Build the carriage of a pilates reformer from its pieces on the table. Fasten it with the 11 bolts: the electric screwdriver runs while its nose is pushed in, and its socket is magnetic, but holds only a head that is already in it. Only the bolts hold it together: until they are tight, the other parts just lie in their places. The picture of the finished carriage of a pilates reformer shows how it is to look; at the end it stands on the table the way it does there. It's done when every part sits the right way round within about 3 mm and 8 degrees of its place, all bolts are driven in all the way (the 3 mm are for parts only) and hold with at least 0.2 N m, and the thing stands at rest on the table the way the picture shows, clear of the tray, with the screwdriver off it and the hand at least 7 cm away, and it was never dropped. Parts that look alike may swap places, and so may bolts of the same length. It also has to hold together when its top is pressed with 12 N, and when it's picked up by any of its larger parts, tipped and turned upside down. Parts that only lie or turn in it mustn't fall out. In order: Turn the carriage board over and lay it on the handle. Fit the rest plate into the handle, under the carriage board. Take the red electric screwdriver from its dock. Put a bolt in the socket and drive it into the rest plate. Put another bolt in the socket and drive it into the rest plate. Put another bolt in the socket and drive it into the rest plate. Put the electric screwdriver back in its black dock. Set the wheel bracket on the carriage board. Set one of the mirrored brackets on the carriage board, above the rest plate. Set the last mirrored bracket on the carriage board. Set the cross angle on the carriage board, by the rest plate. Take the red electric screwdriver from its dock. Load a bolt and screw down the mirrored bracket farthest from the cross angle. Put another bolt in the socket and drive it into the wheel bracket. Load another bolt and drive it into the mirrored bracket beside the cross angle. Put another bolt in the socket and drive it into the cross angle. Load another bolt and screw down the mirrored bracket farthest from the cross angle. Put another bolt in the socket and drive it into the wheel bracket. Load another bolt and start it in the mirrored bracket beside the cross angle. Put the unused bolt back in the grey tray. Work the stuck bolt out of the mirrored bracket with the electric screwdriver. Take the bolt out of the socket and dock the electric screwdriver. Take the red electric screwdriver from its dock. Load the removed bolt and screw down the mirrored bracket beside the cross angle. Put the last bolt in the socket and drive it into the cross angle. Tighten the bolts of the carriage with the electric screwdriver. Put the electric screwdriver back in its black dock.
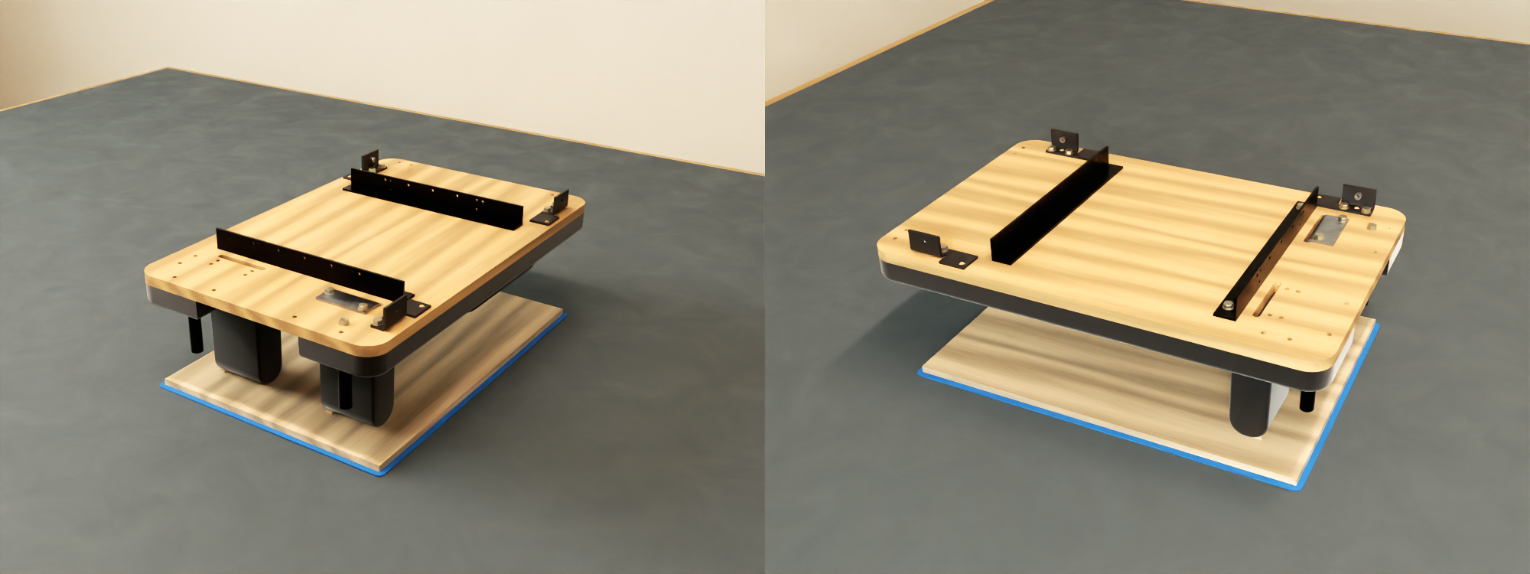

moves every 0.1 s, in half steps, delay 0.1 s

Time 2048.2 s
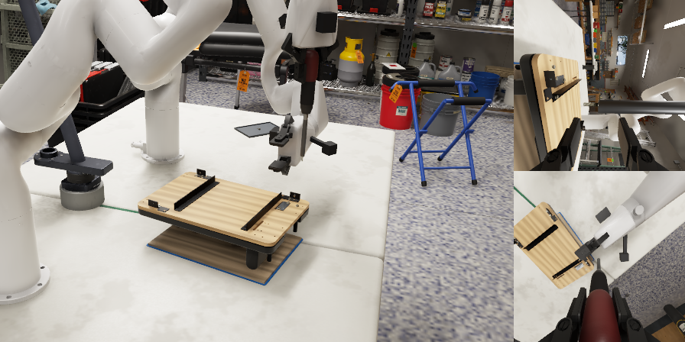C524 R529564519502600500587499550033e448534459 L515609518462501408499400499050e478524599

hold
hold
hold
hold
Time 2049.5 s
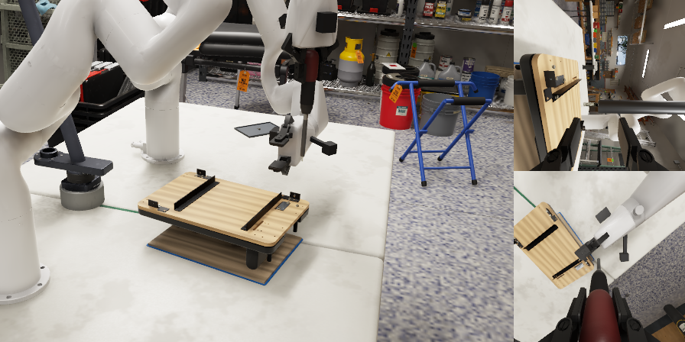C524 R529564519502600500587499550033e448534459 L515609518462501408499400499050e478524599

hold
hold
hold
hold
hold
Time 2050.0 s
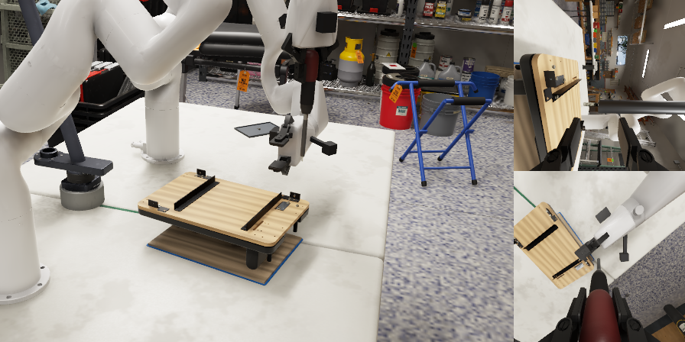C524 R529564519502600500587499550033e448534459 L515609518462501408499400499050e478524599

L500500504
L502498508
L505496515
L506494517
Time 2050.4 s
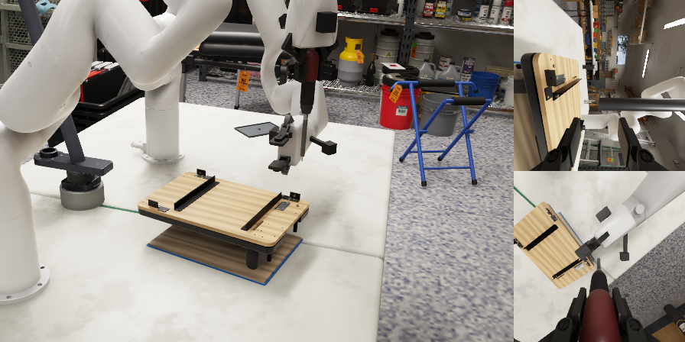C524 R529564519502600500587499550033e448534459 L516609520462501408499400499050e478524599

R496496495 L505492519502502497500
R490492490 L503492520504504493466
R483484481 L503492515508506486500
R477480475 L500498512512508479500
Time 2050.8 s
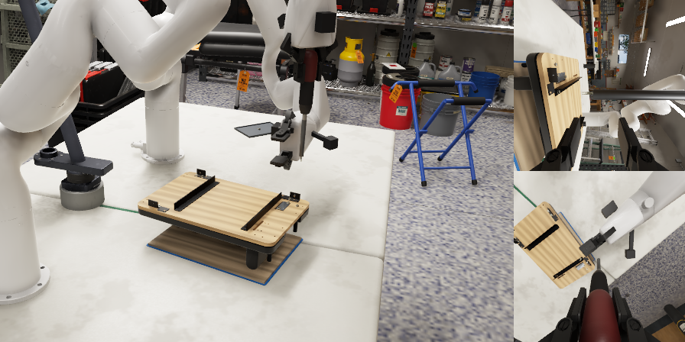C524 R528563518502600500587499550033e446532456 L516608524460505408495400497049e476523601

R472478473500504500500e476478466 L496498502512512470500
R469478469500510500500 L496500500514514464500
R470480472500522500500 L497498498511516460500
R471482479502536501500 L497498498508514458500
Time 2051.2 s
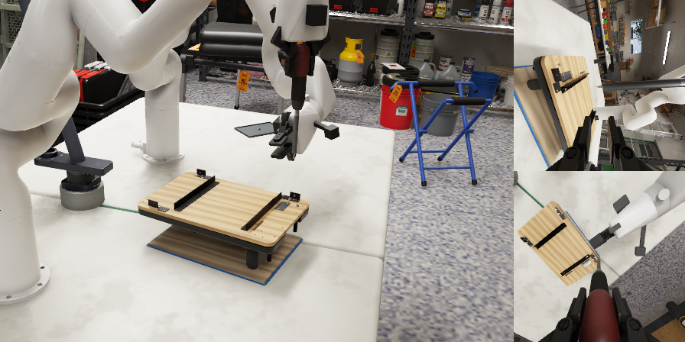C524 R522559512502600500589498545033e440526449 L516608525456522413473404489015e469519601

R474488485501552503500 L497502498504514461500
R477490487500566500500 L495502497502514460500
R479490493500572500500 L498500496499514458500
R480490495500574500500 L498498496493514459500
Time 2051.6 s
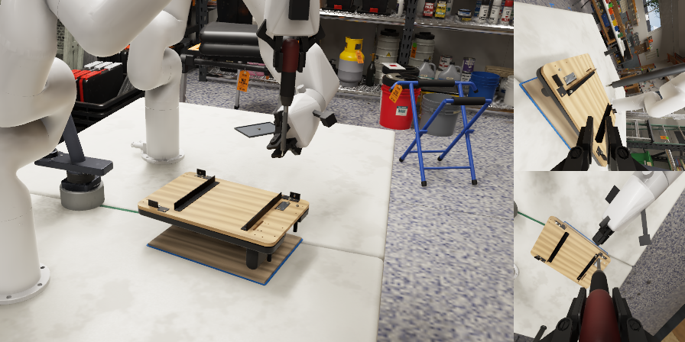C524 R517557509502600499600498506033e433521449 L515608524456538418445417491016e463516601

R479490493500576500500 L497500498490512462500
R479490493500576500500 L497498498487512463500
R481492494500576500500 L495498497484512463500
R482492492500578500500 L497498498480512466500
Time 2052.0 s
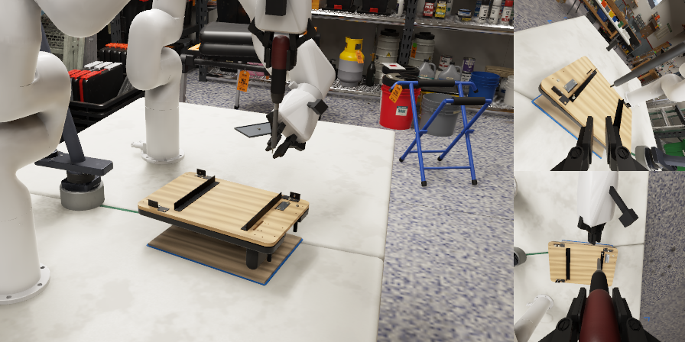C524 R512555507501600498584498447033e426518450 L515607523461543419421439505016e460515602

R479492493500578500500 L497500498477512468500
R479490493500576500500e474490506 L498496496474514469500
R480492491500576500500 L497496498472514473500
R483492490500574500500 L495496497468514475500
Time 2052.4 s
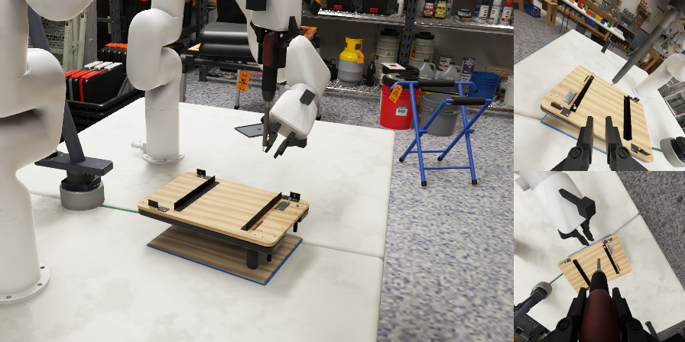C524 R507554505500600498542498409033e420515452 L514607523462537415411461523016e460515603

R481492494500568500500 L495498497464512477500
R485492494500560500500 L497496498463514481500
R488496498499544502500 L497496498462514485500
R492496498499530502500 L495494497461514487500
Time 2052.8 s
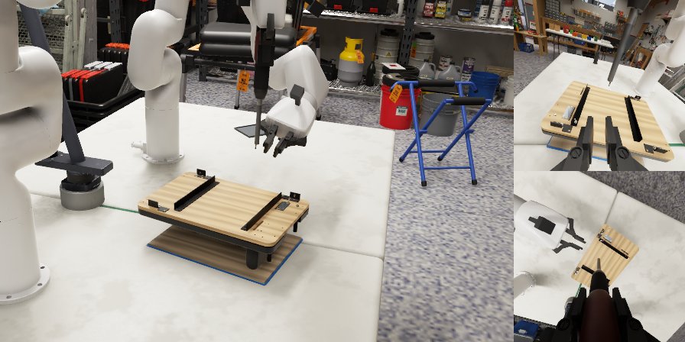C524 R503553504499600498500498400033e415514454 L513606522458521412410483539016e467518602

R496496500500516500500 L493494492463514493500
L491494488468512496500
L484498479476508498500
L482498471484506500500
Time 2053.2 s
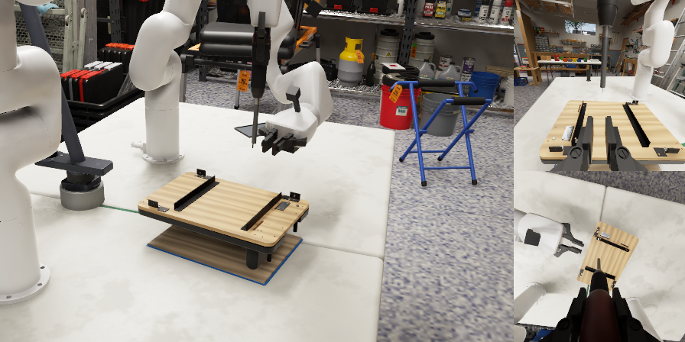C524 R503553504499600498493498400033e414514454 L511605520452504413412497548016e476523600

L479498468
L480500470497502501500
L483500474
L488502481
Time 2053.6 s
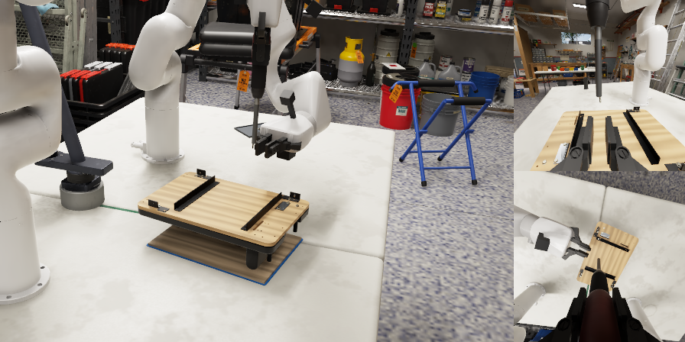C524 R503553504499600498493498400033e414514454 L507605513449499414414500551016e477524598

L494500490
hold
hold
hold
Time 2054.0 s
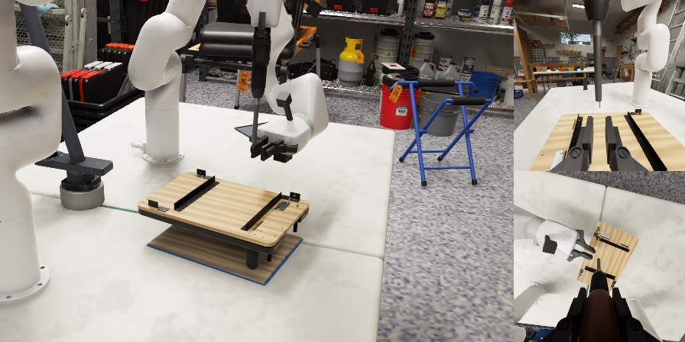C524 R503553504499600498493498400033e414514454 L506605512450499414414499550016e477524597

hold
hold
hold
hold
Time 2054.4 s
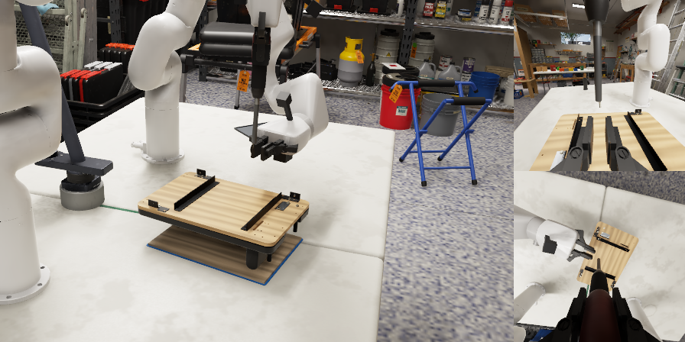C524 R503553504499600498493498400033e414514454 L506605512450499414414499550016e477524597

hold
hold
hold
hold
hold
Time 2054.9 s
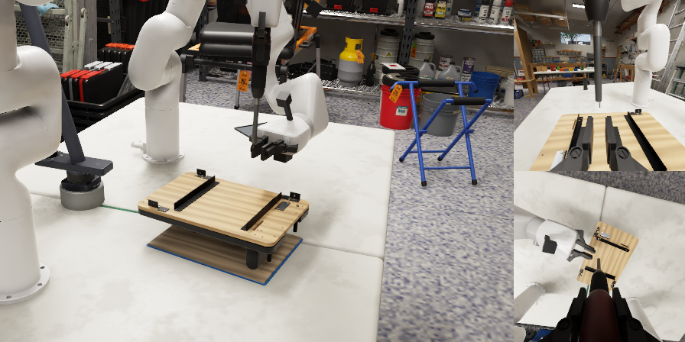C524 R503553504499600498493498400033e414514454 L506605512450499414414499550016e477524597

hold
hold
hold
hold
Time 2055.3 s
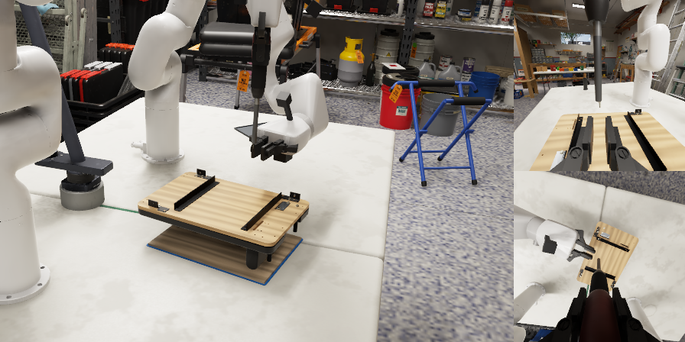C524 R503553504499600498493498400033e414514454 L506605512450499414414499550016e477524597

hold
hold
hold
hold
hold
